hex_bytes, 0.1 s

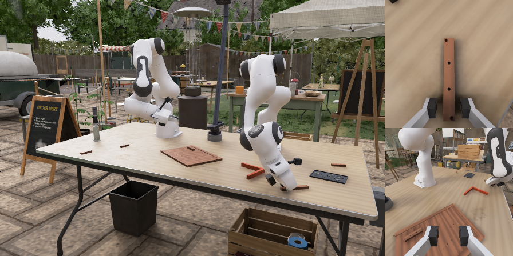R -91 290 1549, 96 26 -3, -3 0 -100, 30. L 385 492 1130, 50 86 10, 19 0 -98, 34. Camera 511, 0 21 98, 100 0 0

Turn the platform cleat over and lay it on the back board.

800800800800800800A16800800800800800800FFF
